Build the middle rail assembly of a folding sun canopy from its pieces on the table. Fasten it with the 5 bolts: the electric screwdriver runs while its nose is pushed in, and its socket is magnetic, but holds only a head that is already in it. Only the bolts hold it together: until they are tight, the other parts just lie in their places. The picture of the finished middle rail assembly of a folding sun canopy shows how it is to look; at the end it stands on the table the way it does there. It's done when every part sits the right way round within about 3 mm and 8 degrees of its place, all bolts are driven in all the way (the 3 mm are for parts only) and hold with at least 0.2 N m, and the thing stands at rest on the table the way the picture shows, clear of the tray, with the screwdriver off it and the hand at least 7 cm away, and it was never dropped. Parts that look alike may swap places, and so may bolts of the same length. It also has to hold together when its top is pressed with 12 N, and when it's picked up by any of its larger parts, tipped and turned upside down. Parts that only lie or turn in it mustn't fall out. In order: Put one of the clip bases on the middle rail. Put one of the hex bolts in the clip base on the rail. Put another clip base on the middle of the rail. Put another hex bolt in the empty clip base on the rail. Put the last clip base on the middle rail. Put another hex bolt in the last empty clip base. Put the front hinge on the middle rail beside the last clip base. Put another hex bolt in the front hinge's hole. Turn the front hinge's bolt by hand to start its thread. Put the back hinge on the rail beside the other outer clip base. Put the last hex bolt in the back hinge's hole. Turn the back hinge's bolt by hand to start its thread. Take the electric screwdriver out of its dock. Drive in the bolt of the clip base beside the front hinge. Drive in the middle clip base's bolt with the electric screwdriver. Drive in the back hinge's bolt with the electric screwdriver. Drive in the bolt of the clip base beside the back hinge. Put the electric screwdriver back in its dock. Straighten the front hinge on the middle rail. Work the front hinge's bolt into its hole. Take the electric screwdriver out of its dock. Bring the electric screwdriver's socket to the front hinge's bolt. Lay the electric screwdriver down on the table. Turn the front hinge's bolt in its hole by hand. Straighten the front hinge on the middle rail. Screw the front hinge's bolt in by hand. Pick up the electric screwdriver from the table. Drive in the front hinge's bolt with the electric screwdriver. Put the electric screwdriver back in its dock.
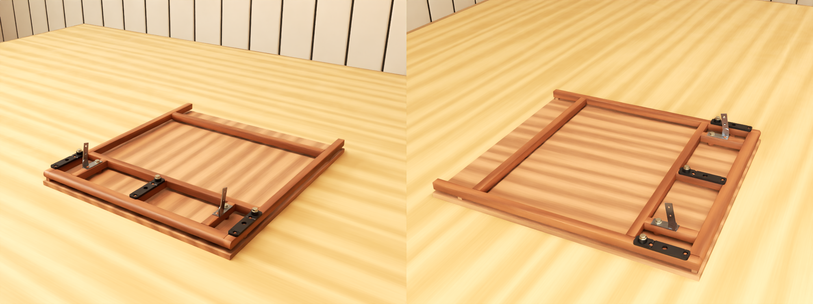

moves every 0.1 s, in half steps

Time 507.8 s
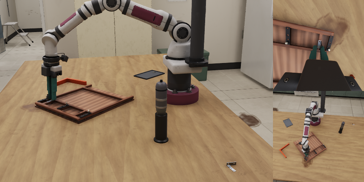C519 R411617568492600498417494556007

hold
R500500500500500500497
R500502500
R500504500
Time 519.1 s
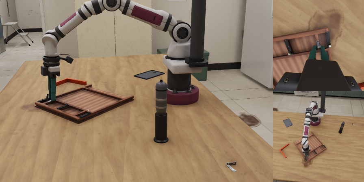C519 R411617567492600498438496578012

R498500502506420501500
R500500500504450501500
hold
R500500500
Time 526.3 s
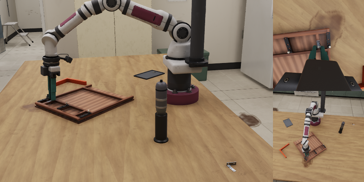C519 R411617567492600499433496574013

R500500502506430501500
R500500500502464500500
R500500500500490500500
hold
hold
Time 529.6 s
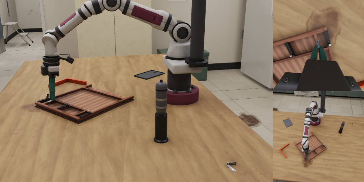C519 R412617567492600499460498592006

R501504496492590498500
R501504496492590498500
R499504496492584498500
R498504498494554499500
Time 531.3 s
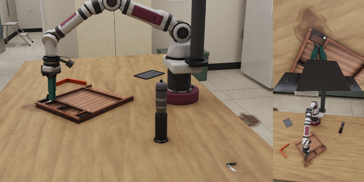C519 R412617566492600499530504595006

hold
hold
hold
hold
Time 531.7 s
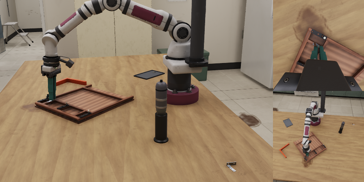C519 R412617566492600499530504595006

R500498500500500500506
R500500500
R500502500
hold
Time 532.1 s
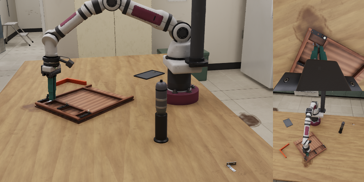C519 R412617566492600499530504595006

R500502500500500500514
R500502500500500500508
hold
hold
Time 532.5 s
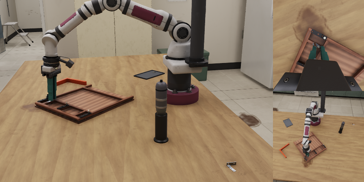C519 R412617566492600499530504595014

hold
hold
hold
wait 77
R502496500
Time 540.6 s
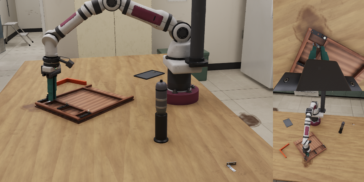C519 R412617566492600499530504595014

R502490500
R504478499
R508468492
R512464476498498498500
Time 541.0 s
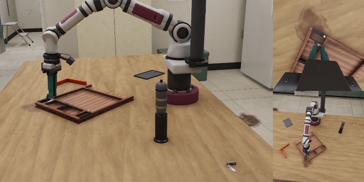C519 R412613565492600499530504595014

R515464454497498497513
R518472428495496497500
R521482408493494496500
R524488397491494494500
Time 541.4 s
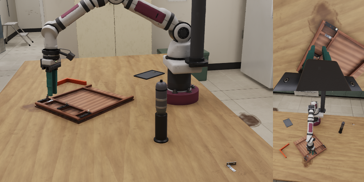C519 R416607552494600495528506596027

R527492389491494494500
R533496391491494494500
R539498394491494494500
R542498395492494492500
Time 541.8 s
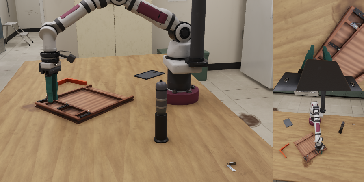C519 R422606530498599490524510596027

R549498394494494492500
R555500396494492492500
R560502399492492490500
R563502402492492490500
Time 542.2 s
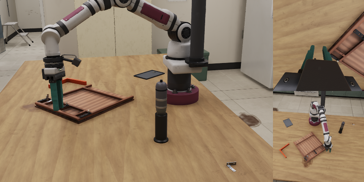C519 R433605508504599486520513597027

R567500404494494490500
R572500410494494488500
R575500413494492488500
R579498413496492489500
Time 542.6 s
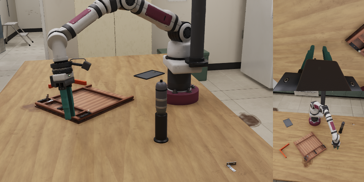C519 R448605489512598484516514598027

R582498418496492489500
R583500423496492489500
R585502425496494489500
R590502428499494487500
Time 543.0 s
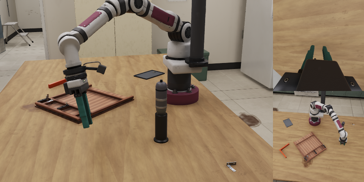C519 R465605473520597483512515598027

R595504433499492487500
R599504436499492487500
R602502441499492487500
R602504447501492486500
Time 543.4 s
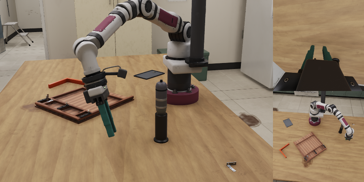C519 R485606459528595485508514599027

R605504454501492486500
R606504457501492488500
R607504461503490488500
R608506465503490486500
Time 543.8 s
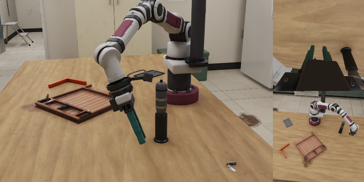C519 R507607450537592489502511599027

R610506470503492486500
R613506474505492487500
R614504479505492487500
R614504485505490489500
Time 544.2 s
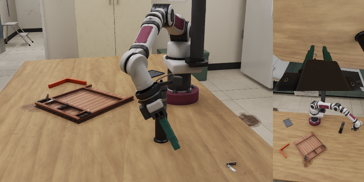C519 R530608445545589495497507600027

R615504489505490489500
R616504494507490487500
R611508499507492487500
R601512505507492489500
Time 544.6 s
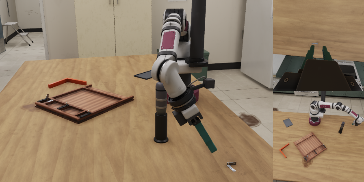C519 R554609443552586502491503600027

R585518507506492491500
R558526505
R536530504503498497500
R516526502
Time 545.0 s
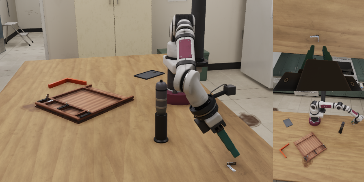C519 R567613444555583507487500599027

R502518498
R498510498
hold
hold
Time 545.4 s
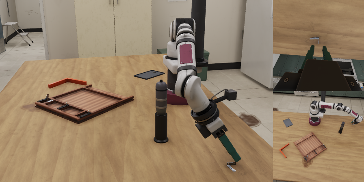C519 R568616444555583507487500599027

hold
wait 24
R500500500500500500490
R502504500
R502508500500498500500
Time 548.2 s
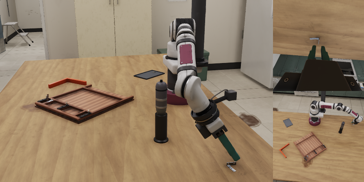C519 R568617444555583507487500599017

R500510500
R500510500
R500510500
R500512500
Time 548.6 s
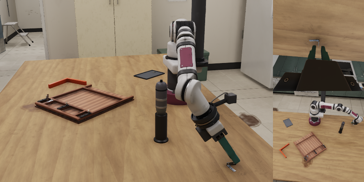C519 R568619444555583508486500599017

R500512500
R500512500
R500508500
R500506498
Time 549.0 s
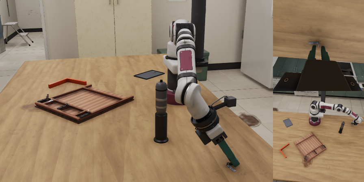C519 R568621444555583508486500599017

R500504498
R500506500
hold
R500506500
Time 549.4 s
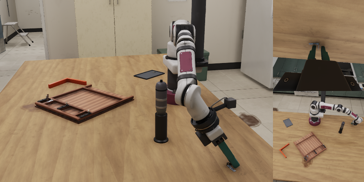C519 R568622444555583508486500599017

R500500500
hold
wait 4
R502500500500500500484
hold
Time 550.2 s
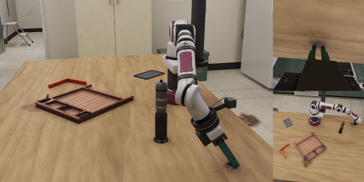C519 R568622444555583508486500599011

hold
hold
hold
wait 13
R500494500
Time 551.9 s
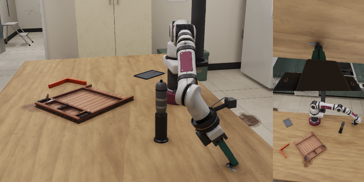C519 R568622444555583508486500599001

R498488502
R494476501
R485466501
R467464503
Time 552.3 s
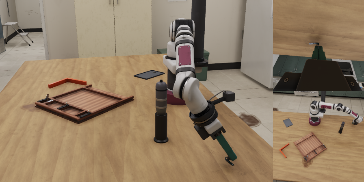C519 R566616444555583508486500599001

R443468506500500502500
R421476515497500503500
R401484522
R392492531499498504500
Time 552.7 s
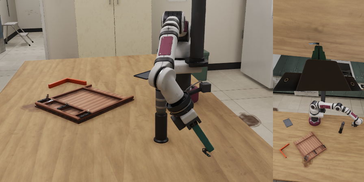C519 R548612448554584506486502599001

R390496534
R392498541499498504500
R395500546501500504500
R401498549501500504500
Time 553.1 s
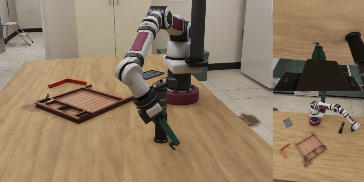C519 R526611456552585506486502599001

R402500553
R405502556
R406504563
R411506568504498501500
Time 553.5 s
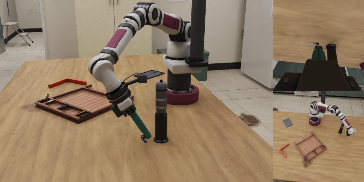C519 R507611469552586506486502599001

R415508575
R420510580502498498500
R424510583
R430514582503498497500
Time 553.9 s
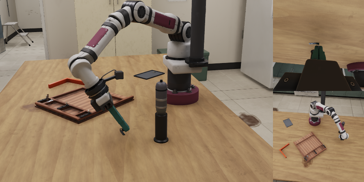C519 R491613485553585506485502599001

R439518580505500497500
R453524569505500497500
R468526552
R481524530502498498500
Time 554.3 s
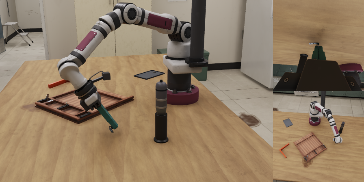C519 R482618498555583508485500599001

R491520514
R497512503
hold
hold
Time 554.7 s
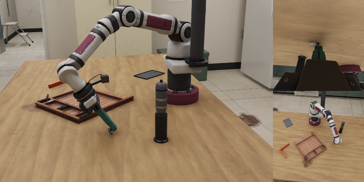C519 R481620499555583509485500599001

hold
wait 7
R500504500
R500508502
R500510502
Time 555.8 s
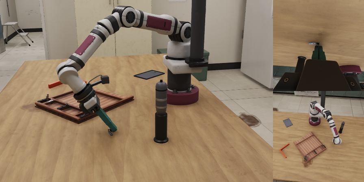C519 R481621499555583509485500599001

R500508500
R500508500
R500508500
R500500500500500500517
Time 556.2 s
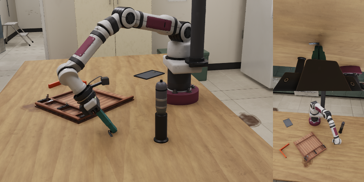C519 R481622499555583509485500599001

hold
hold
hold
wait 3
R500498500
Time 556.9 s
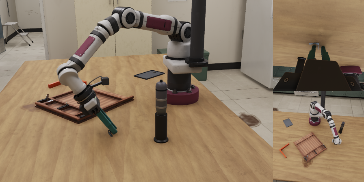C519 R481622499555583509485500599018

R500494500
R500488500502500502500
R500482498502500509500
R501476496502498517532
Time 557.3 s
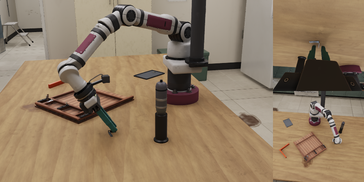C519 R482619499553584509485498599018

R501474494502498529500
R501474494501498539500
R500476490498498547500
R501480488493498550500
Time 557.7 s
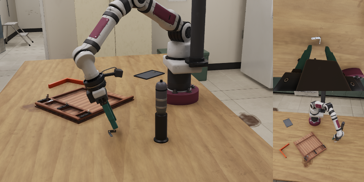C519 R482614497529595510485495599050

R501488488490500545500
R500498490488500536500
R500508492490500524500
R499516496493500515500
